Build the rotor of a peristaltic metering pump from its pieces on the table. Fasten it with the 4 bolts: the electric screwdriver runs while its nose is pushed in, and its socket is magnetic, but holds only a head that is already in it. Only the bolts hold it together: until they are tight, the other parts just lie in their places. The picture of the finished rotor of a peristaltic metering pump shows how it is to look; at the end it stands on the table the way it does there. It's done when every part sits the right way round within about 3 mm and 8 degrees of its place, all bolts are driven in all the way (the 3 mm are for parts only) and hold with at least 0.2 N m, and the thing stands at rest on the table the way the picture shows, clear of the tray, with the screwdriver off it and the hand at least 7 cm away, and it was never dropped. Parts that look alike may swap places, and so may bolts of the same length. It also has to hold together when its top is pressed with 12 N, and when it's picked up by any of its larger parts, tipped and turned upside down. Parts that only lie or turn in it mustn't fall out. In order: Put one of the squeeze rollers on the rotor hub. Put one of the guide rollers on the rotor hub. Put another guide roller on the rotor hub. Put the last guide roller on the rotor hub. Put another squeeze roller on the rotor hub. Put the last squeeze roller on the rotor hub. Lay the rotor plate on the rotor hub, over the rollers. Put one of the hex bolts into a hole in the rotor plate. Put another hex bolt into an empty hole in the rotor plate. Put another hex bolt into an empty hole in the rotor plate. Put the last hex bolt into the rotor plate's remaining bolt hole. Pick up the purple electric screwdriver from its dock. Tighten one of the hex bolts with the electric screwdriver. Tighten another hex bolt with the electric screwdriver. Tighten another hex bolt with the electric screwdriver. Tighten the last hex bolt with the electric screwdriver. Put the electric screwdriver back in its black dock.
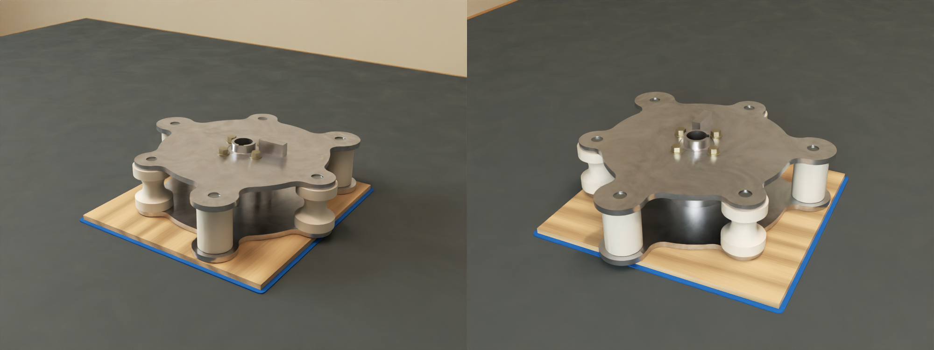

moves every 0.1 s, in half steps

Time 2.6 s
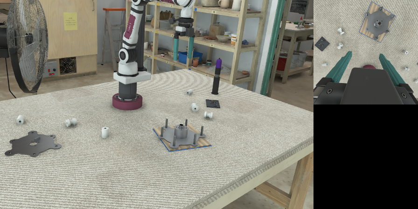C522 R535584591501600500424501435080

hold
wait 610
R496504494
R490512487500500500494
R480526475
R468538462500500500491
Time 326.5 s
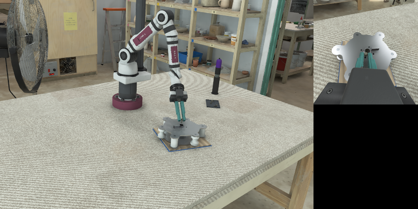C522 R538647560513561422402498482011

R501510498
R501508498
R502506501
hold
hold
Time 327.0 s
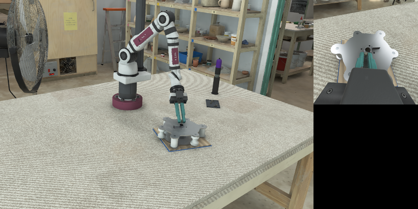C522 R538649560513561422402498482011

R500502500
hold
R498502499
R499502497
hold
R501500498
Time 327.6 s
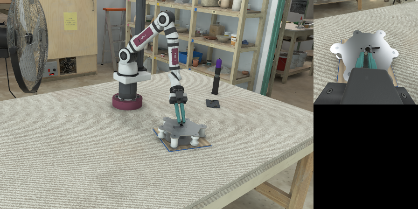C522 R538650560513562422402499482011

R502500501
hold
R500502500
hold
hold
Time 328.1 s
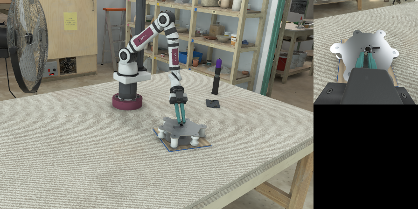C522 R538650560513561422402498482011

hold
hold
hold
R500500500500500500514
R500500500500500500505
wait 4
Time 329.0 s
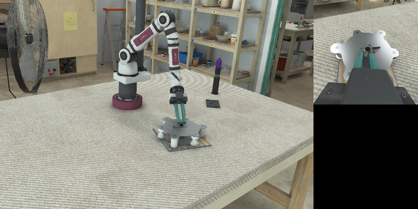C522 R538650560513561422402498482016

hold
hold
hold
hold
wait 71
R500498500
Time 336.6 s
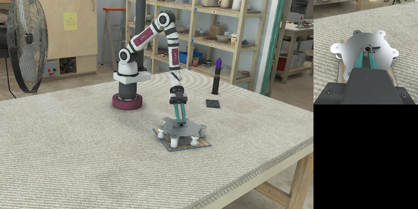C522 R538650560513561422402498482016

R500494500
R500486500
R502476501500502500500
R502466501499506502505
R503462503500512504500
